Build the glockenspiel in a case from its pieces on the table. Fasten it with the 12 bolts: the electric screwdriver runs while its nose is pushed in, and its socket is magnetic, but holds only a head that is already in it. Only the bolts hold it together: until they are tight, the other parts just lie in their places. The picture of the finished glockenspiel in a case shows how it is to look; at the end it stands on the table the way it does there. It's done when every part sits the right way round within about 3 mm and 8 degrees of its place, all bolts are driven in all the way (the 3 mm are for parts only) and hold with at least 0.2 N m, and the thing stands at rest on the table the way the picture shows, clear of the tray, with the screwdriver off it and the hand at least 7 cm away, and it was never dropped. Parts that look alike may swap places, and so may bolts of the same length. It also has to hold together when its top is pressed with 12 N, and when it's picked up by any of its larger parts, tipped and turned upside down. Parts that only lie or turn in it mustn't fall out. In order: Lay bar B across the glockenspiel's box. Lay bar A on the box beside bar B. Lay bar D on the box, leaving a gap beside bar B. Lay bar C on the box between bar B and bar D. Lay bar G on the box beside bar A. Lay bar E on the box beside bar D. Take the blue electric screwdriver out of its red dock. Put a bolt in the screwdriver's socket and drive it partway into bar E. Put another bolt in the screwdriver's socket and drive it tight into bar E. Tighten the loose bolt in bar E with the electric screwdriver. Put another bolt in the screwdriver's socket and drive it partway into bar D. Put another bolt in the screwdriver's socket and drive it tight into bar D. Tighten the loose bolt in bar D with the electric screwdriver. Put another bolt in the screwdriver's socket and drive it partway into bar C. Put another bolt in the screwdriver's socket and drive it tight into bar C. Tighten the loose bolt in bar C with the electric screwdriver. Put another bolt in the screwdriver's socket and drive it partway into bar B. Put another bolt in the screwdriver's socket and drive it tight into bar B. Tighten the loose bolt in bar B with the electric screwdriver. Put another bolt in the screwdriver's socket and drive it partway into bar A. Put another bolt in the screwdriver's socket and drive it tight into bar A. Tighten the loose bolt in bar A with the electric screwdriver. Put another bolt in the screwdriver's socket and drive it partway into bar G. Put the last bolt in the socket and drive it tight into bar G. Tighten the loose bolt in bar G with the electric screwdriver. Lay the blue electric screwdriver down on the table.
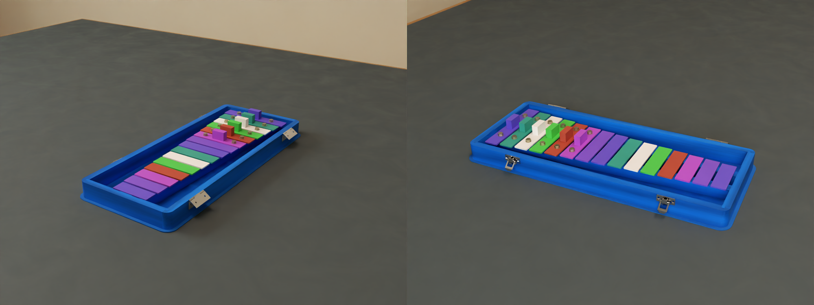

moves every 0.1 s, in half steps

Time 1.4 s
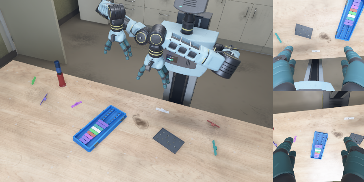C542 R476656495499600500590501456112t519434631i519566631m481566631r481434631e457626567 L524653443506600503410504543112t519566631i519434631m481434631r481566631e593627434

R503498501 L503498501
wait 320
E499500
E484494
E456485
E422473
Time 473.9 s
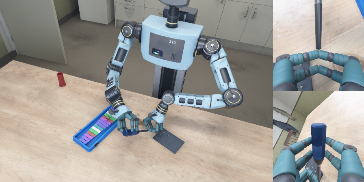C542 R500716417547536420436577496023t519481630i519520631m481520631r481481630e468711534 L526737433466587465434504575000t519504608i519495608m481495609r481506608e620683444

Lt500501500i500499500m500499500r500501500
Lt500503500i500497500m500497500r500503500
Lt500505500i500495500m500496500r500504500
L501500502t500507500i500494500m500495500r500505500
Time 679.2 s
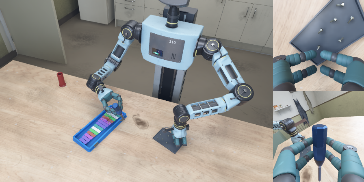C542 R479706444568515428428535440021t519483629i519520631m481521631r481483629e465711554 L561740419514599498488504599006t518511609i519489609m481489609r481511609e628675443

R452482588450458521500
R456486586452460520500
R458494581456462518500
R468510561467472515500
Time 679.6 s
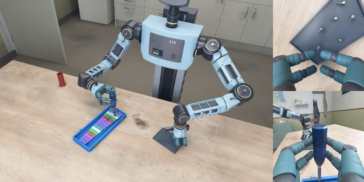C542 R471704457581506441441509420021t519483629i519520631m481521631r481483629e463709557 L561740419515599498488504599006t518511609i519489609m481489609r481511609e628675443

R482528537480482509500
R494528516
R499520507
hold
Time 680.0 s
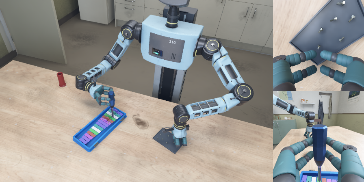C542 R469708460584505445445503416021t519483629i519520631m481521631r481483629e462709557 L561740419515599498488504599006t518511609i519489609m481489609r481511609e628675443

hold
hold
hold
hold
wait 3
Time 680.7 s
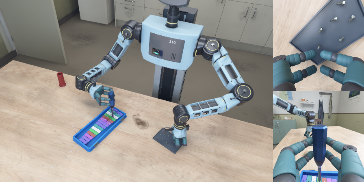C542 R469709460584505445445503416021t519483629i519520631m481521631r481483629e462709557 L561740419515599498488504599006t518511609i519489609m481489609r481511609e628675443

hold
hold
hold
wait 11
R503498501 L501500502
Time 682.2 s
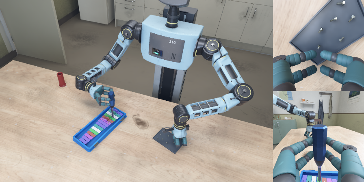C542 R469709460584505445445503416021t519483629i519520631m481521631r481483629e462709557 L561740419515599498488504599006t518511609i519489609m481489609r481511609e628675443

R503506501 L501508502
R503510503 L503514501502500499500
R503510503 L503512501
hold
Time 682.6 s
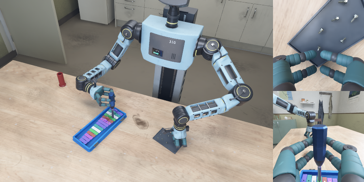C542 R470710460584505445445503416021t519483629i519520631m481521631r481483629e463709557 L561742419515599498488503599006t518511609i519489609m481489609r481511609e627676443

L501502502
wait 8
R501500502
hold
R501502502
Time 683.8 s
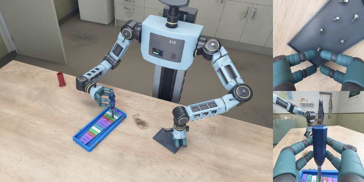C542 R470711460584505445445503416021t519483629i519520631m481521631r481483629e463709557 L561743419515599498488503599006t518511609i519489609m481489609r481511609e627676443

R501502502
R501502502
hold
R501500502
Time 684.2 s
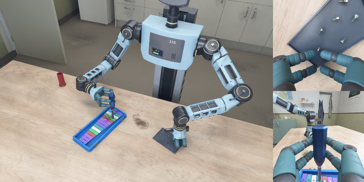C542 R470711460584505445445503416021t519483629i519520631m481521631r481483629e463709557 L561743419515599498488503599006t518511609i519489609m481489609r481511609e627676443

hold
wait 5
Re506504493
hold
hold
